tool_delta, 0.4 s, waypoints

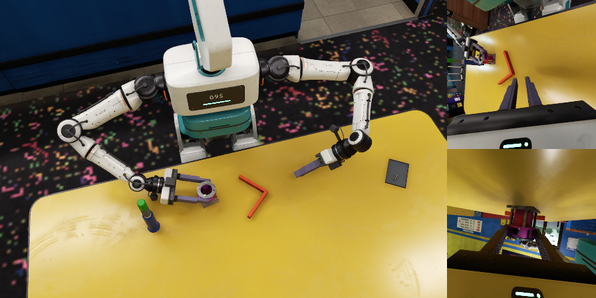R -129 1317 665, 97 23 -5, 5 0 100, 72. L 226 1288 718, -70 71 -6, 60 63 49, 22. Base. Camera 1379, -4 84 54, 100 5 0

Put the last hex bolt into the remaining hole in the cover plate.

R500500500500500500493 L463568435477494542500 B500500500
